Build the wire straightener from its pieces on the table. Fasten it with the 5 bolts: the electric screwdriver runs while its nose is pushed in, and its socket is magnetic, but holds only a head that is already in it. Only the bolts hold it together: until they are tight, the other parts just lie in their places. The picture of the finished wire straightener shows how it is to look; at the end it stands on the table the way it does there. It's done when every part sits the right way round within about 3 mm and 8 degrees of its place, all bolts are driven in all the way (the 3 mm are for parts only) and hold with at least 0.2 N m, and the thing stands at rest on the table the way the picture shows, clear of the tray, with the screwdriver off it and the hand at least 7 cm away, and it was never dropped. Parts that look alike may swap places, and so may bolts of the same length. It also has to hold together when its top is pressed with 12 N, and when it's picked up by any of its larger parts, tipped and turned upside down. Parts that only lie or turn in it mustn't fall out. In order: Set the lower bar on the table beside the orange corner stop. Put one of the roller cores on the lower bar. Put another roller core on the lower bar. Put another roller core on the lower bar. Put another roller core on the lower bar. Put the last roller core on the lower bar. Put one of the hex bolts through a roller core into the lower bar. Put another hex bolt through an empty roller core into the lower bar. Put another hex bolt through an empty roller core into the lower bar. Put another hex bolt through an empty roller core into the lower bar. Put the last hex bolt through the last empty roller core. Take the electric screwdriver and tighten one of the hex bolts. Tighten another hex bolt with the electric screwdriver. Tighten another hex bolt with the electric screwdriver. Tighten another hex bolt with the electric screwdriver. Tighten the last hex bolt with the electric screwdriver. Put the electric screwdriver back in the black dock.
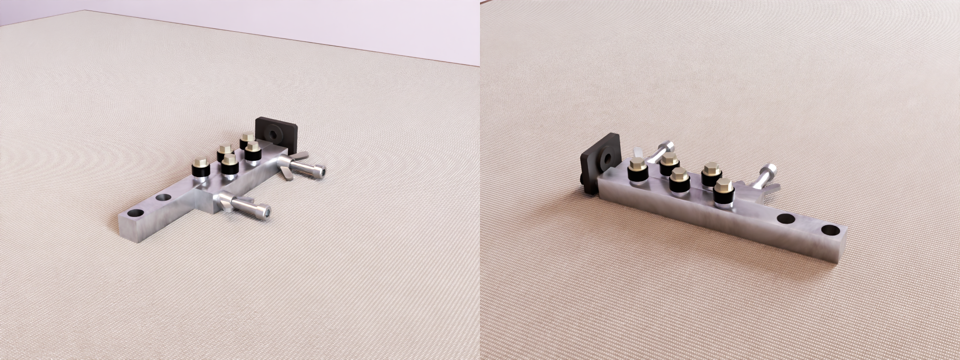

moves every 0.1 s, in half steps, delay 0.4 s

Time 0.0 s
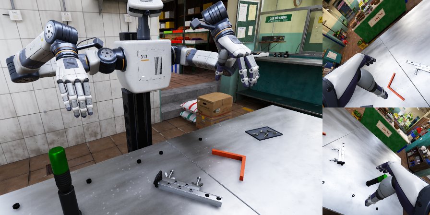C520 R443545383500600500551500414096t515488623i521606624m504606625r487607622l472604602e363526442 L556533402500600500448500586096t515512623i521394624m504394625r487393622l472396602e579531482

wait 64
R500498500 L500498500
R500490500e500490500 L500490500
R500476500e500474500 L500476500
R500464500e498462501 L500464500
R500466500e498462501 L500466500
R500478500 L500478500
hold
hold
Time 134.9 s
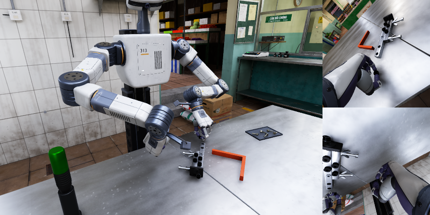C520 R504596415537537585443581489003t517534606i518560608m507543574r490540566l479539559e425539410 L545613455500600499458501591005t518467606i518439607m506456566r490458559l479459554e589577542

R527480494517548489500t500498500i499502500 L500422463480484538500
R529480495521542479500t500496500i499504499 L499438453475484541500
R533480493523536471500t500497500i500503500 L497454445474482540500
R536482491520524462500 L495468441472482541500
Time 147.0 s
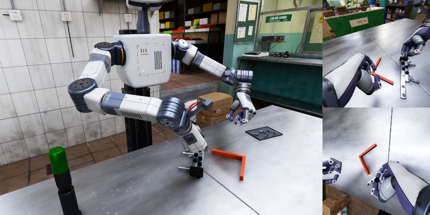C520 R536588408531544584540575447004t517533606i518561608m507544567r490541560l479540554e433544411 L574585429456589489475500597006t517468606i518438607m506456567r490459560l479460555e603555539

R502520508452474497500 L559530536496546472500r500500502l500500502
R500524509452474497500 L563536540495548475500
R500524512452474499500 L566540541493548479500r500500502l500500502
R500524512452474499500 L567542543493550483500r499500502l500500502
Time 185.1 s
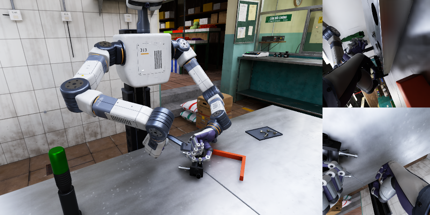C520 R501600416530537588444581484001t518535606i519559608m507543574r490540566l479539560e427545412 L534607397495539408600500494000t518461606i519445607m506455563r490457556l478458551e574581518

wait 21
Lt501497499
hold
hold
Li501504497
hold
hold
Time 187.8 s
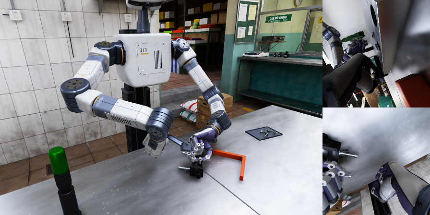C520 R501600416529537588444581484001t518535606i519559608m507543574r490540566l479539560e427545412 L534607397495539408600500494000t518461606i519445607m506455563r490457556l478458551e574581518

hold
hold
Lt500498500i501503498
L499502503m500500502r500500501l501501501
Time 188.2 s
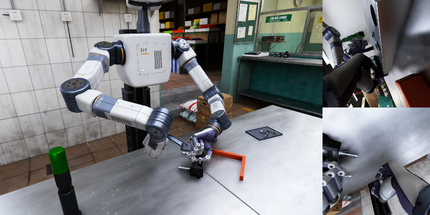C520 R501600416529537588444581484001t518535606i519559608m507543574r490540566l479539560e427545412 L534607397495539408600500494000t518461606i519445607m506455563r490457556l478458551e574581518

Lt500499500i500502499r500500502l501501502e505498502
L502504504m500501503r500501503
Lm500501503r500501503l500501502
L501504502i500501499m500501503l500501502
L498504501r500500502
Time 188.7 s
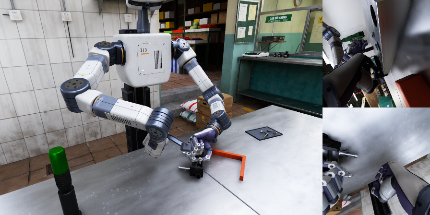C520 R501600416530537588444581484001t518535606i519559608m507543574r490540566l479539560e427545412 L534608397495539408600500494000t518461606i519445607m506455564r490457556l478458552e574581519

Lm500500502l501500501
Lr500500501l501500501
Lm500500502
Lr500501501
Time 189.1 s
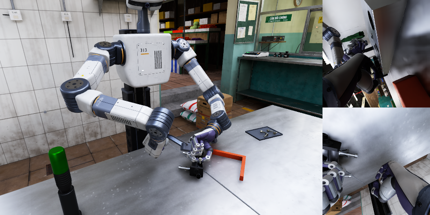C520 R501600416529537588444581484001t518535606i519559608m507543574r490540566l479539560e427546412 L534608398495539408600500494000t518461606i519445607m506457567r490459560l478460554e574582519

hold
Ll500500501
hold
hold
hold
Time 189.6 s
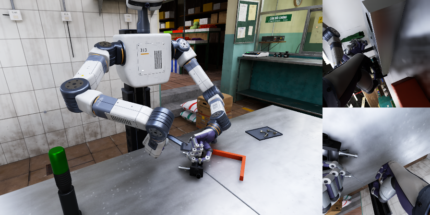C520 R501600416530537588444581484001t518535606i519559608m507543574r490540566l479539560e427546412 L534609398495539408600500494000t518461606i519445607m506457569r490459562l479460556e574582519

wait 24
Lt500499500i500501500
Lt500501500i500499500
Lt500503500i500497500
hold
hold
Lt500502500i499498500
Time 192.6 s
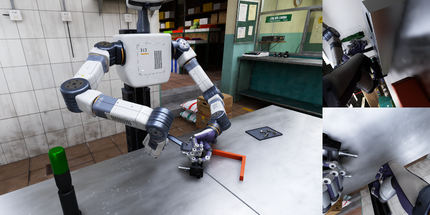C520 R501600416529537588444581484001t518535606i519559608m507543574r490540566l479539560e427546412 L534609398495539408600500494000t518461606i519445607m506457569r490459562l479460556e574582519

Lt500502500m500500501r500500501l500500501
Lt500503500i500498500m500500502r500500502l500500502
Lt500506501i499495500m500500502r500500502l500501502
Lm500500502r500500502l500501502
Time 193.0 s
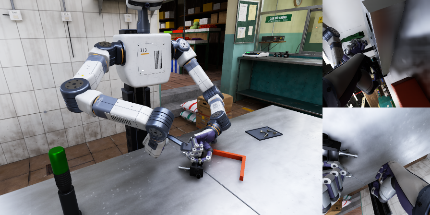C520 R501600416529537588444581484001t518535606i519559608m507543574r490540566l479539560e427546412 L534609398495539408600500494000t518464606i519442607m506457570r490459562l479460556e574582519

Lt500504500m500500502r500500502
Lm500500502
Li500499500r500500501
hold
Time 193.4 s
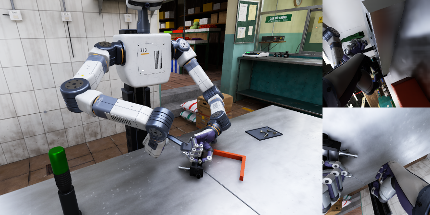C520 R501600416529537588444581484001t518535606i519559608m507543574r490540566l479539560e427546412 L534609398495539408600500494008t518469607i518437607m506457572r490460564l478461558e574582519

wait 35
L502492499
L500470500
L508452507505496504500t500499500i500501500
L533452523514488513500
L558460539525478520500
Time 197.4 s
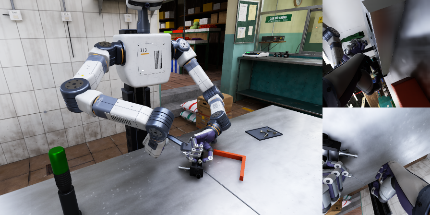C520 R501600416529537588444581484001t518535606i519559608m507543574r490540566l479539560e427546412 L534608398495539408600500494010t518471606i518435607m506457574r490460566l478461559e574581519

L577474549531470524500t500497499i500503499m500500499r500500499l501500499e561464549
L584486552533466523500t500495498i501505498m500500497r500500497l501500497
L584492552532464521500t500494498i501505498m500500497
L578498551531460519500t500501501i500499501m500500499r500500499l501500500
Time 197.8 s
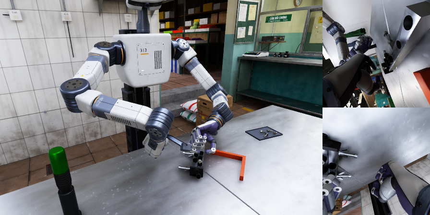C520 R501600416530537588444581484001t518535606i519559608m507543574r490540566l479539560e427546412 L540599402499548412600508503009t518470606i518436607m506457574r490460566l478461559e582577523

L574502548529458519500m500500502r500500502l500500502
L570504548527456520500
L569504546525456520500m500500503r500500502l500500502
L565506544523456521500
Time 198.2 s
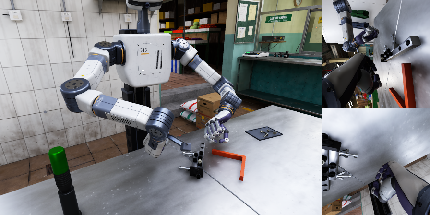C520 R501600416530537588444581484001t518535606i519559608m507543574r490540566l479539560e427545412 L558598414512567427593519533002t518465605i518440606m507457571r490460563l479461557e593570534

L565510544521454521500r500500501l500500501
L563510540518454520500
L563510540518452520500
L562510541518452520500
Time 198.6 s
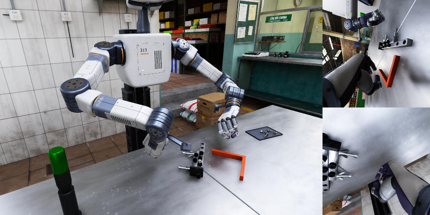C520 R501600416530537588444581484001t518535606i519559608m507543574r490540566l479539560e427545412 L574599425521582447573523564006t518469606i518437608m507457574r490460566l479461559e597567545

L564510542515452519500
L565510539513452520500
L565512539512450518500
L567514538512450518500
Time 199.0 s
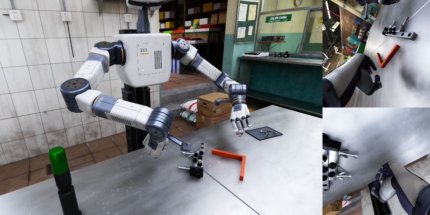C520 R501600416530537588444581484001t518535606i519559608m507543574r490540566l479539560e427545412 L587602434523591466543521587006t518469606i518437608m507457574r490460566l479461560e597567552

L567514538510450518500
L570512539510450518500
L568514540508450518500
L565512539507450517500
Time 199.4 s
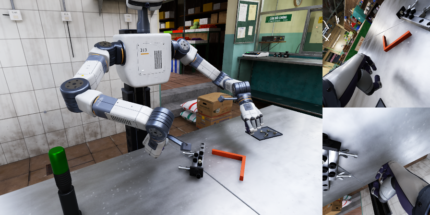C520 R501600416530537588444581484001t518535606i519559608m507543574r490540566l479539560e427545412 L601605443519597482507517598006t518469606i518437608m507457574r490460566l479461560e596568557

L564512542507448517500
L564508542506452515500
L565510544507458512500
L564512542506466511500
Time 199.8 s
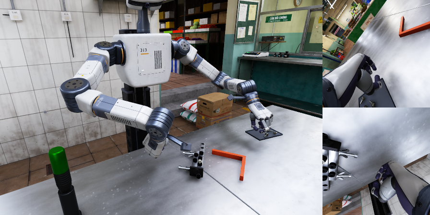C520 R501600416530537588444581484001t518535606i519559608m507543574r490540566l479539560e427545412 L615607452510599494468509594006t518469606i518437608m507457574r490460566l479461560e595568561

L551510534503482505500
L533506523
L515502510
hold
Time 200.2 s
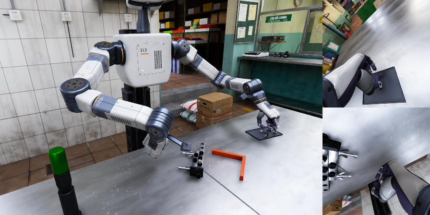C520 R501600416530537588444581484001t518535606i519559608m507543574r490540566l479539560e427545412 L629610462501600499440501580006t518469606i518437608m507457574r490460566l479461560e595568562

hold
L500500500
hold
hold
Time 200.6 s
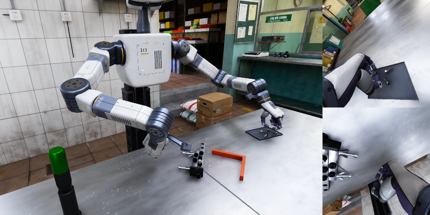C520 R501600416530537588444581484001t518535606i519559608m507543574r490540566l479539560e427545412 L633610465500600500438500579006t518469606i518437608m507457574r490460566l479461560e596567564

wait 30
L489502492
L474504482
L468512479
L473522480500498500500
L484526488
L494526497
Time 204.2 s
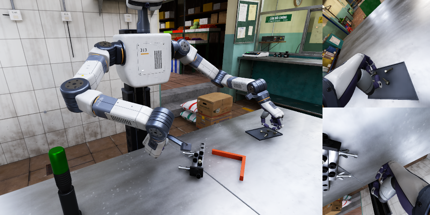C520 R501600416529537588444581484001t518535606i519559608m507543574r490540566l479539560e427545412 L632611464500600500438500579006t518469606i518437608m507457574r490460566l479461560e595568563

L497518504500494500500
L492508507500484500500
L487500509500476500500
L486500512500468500500
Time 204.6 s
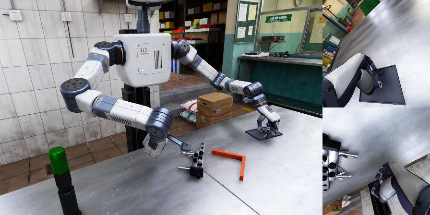C520 R501600416529537588444581484001t518535606i519559608m507543574r490540566l479539560e427545412 L627615460500600500438500578006t518469606i518437608m507457574r490460566l479461560e593571561

L487500509499464498500
L486500508500464500500
L486500503500466500500
L487500501502468499500
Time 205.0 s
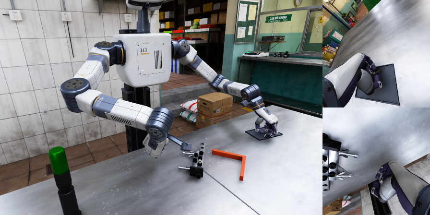C520 R501600416529537588444581484001t518535606i519559608m507543574r490540566l479539560e427545412 L625617462500600500428500569006t518469606i518437608m507457574r490460566l479461560e591574561

L490500499502474499500
L495500498500480500500
L501502497500488500500
L509500495
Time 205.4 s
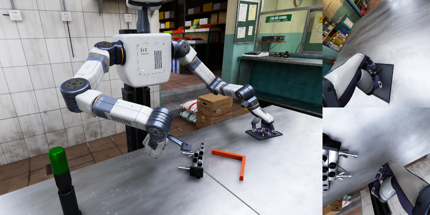C520 R501600416529537588444581484001t518535606i519559608m507543574r490540566l479539560e427545412 L623617464500600499412501548006t518469606i518437608m507457574r490460566l479461560e586579557

L509500495
hold
hold
hold
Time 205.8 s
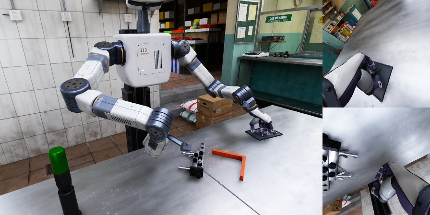C520 R501600416529537588444581484001t518535606i519559608m507543574r490540566l479539560e427545412 L622617463501600499407501537006t518469606i518437608m507457574r490460566l479461560e585580554

L502500499
hold
L500502500
L500504500
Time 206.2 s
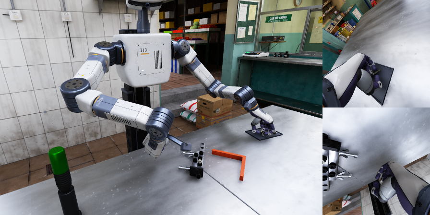C520 R501600416529537588444581484001t518535606i519559608m507543574r490540566l479539560e427545412 L623617463501600500407501537006t518469606i518437608m507457574r490460566l479461560e585580554

L500506500
L500506500
L500506500
L500506500
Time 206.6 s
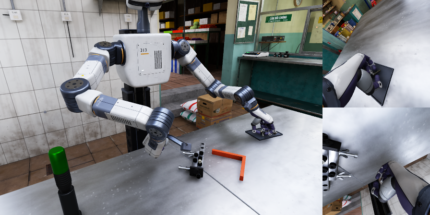C520 R501600416529537588444581484001t518535606i519559608m507543574r490540566l479539560e427545412 L623617462501600500407501537006t518469606i518437608m507457574r490460566l479461560e585580554

L500506500
L500506500
L500500500
hold
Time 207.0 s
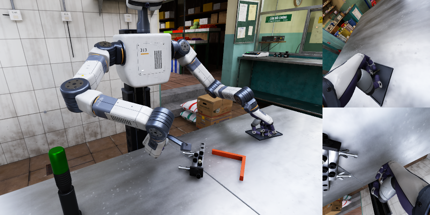C520 R501600416529537588444581484001t518535606i519559608m507543574r490540566l479539560e427545412 L623618462501600500407501537006t518469606i518437608m507457574r490460566l479461560e585581554

hold
hold
hold
hold
Lt500499500i500501500
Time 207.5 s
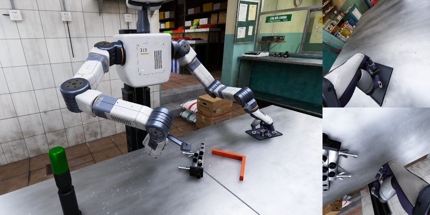C520 R501600416529537588444581484001t518535606i519559608m507543574r490540566l479539560e427545412 L623618462501600500407501537006t518469606i518438607m507457574r490460566l479461560e585581554

Lt500496499i500503499m500500498r500500499l500500499
Lt500494498i500505498m500500497r500500497l500500497
Lt500494498i501505498m500500497l501500497
Lm500500497r500500497
Lt500497499i500503499m500500497r500500497l501499498
Lm500500497l500500498
Lt500498500i500503500m500500497r500500497l500500498
Lt500497499m500500497r500500497l500500498
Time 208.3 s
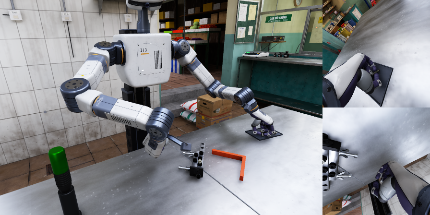C520 R501600416529537588444581484001t518535606i519559608m507543574r490540566l479539560e427545412 L623618462501600500407501537000t518463604i519442606m507457571r490460563l479461557e585581554

Li500503499m500500497l500499498
Lt500499500i500501500m500500497r500499497l500499498
Lt500498500i500502500m500499498
Lt501497499i501503499l500499499
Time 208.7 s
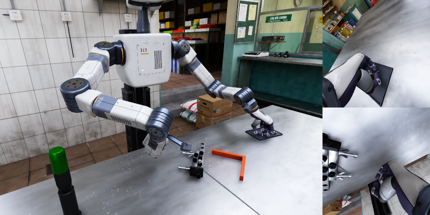C520 R501600416529537588444581484001t518535606i519559608m507543574r490540566l479539560e427545412 L623618462501600500407501537000t518461604i519444606m507457567r490460560l479461554e585581554

Lt501496499i501504499m500499499r500499499l500499499
Lt501496498i501504498m500499499
Lr500499499
Lt500495498i500504498r499499499
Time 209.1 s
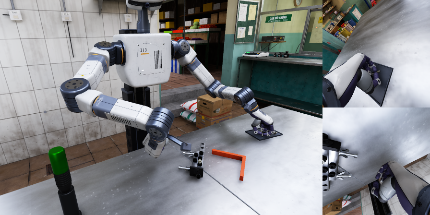C520 R501600416530537588444581484001t518535606i519559608m507543574r490540566l479539560e427545412 L623618462501600499407501537000t518461605i519444606m507456564r490459557l479459552e585581554

hold
hold
Lt501496498r500499500
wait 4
Li501505498
hold
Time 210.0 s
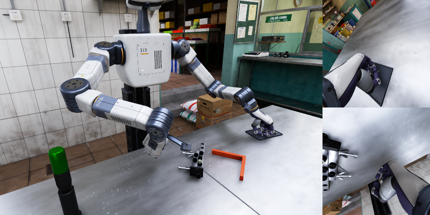C520 R501600416530537588444581484001t518535606i519559608m507543574r490540566l479539560e427545412 L623618462501600500407501537000t518460605i519445607m507455563r490457556l478458551e585581554

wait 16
Lt501496499
hold
hold
hold
hold
hold
hold
hold
Li501505497
hold
L500494500
L497472499t500497499i500504498
L493450495497508495500
L485446490494522485500i501504498
L477454488491536475500
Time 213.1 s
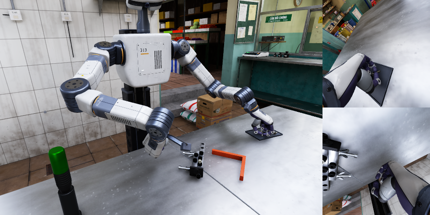C520 R501600416530537588444581484001t518535606i519559608m507543574r490540566l479539560e427545412 L623618463501600500407501537000t518460605i519445607m507455563r490457556l478458551e585580554

L466464484491542471500
L460472481490546469500
L458476478491546471500
L455478477492546473500
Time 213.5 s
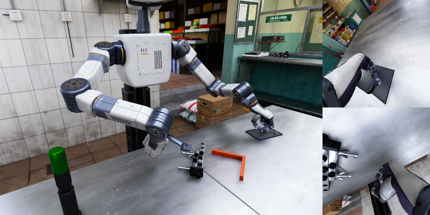C520 R501600416530537588444581484001t518535606i519559608m507543574r490540566l479539560e427545412 L621609461508600496412509547000t518460606i519445607m507455563r490457556l478458551e587578558

L450480475492548473500
L447480474490550474500e514478526
L444482474490548474500
L443484472492548473500t500497499
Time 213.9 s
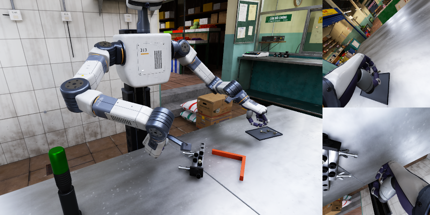C520 R501600416530537588444581484001t518535606i519559608m507543574r490540566l479539560e427545412 L613602456527595484436530571000t518460606i519445607m507455563r490457556l478458551e588575565

L442486470491548475500
L443486467489550476500
L440488467487550477500
L439490465486548475500
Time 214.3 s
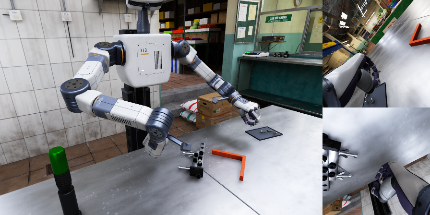C520 R501600416529537588444581484001t518535606i519559608m507543574r490540566l479539560e427546412 L602598450537587467472544585000t518460606i519445607m507455563r490457556l478458551e591572569

L441492459486548475500
L441496455486548475500
L441498455486548475500
L436500455485550476500
